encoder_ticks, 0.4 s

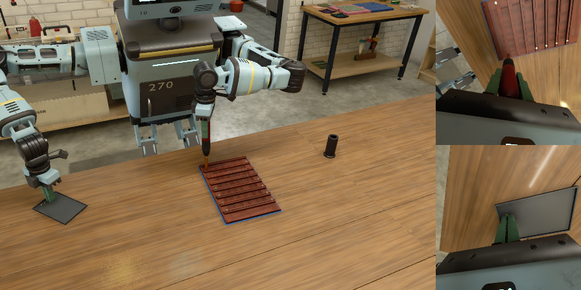R joints 19 102 -29 116 -95 51 -106, 326 -505 775, 0 1 -100, 75 66 0, 2. L joints 113 21 -82 119 -90 98 -22, 374 36 946, 0 0 -100, 87 -49 0, 30. Torso joints 398. Base. Camera 1350 -306 1604, -76 30 -57, 36 93 1
2260,3210,1716,3365,964,2623,842,2,3338,2283,1120,3399,1024,3161,1801,30,398,0,0,2048

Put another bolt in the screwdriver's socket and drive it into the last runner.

2267,3225,1712,3371,977,2620,840,0,3334,2285,1117,3400,1019,3157,1800,0,398,0,0,2048
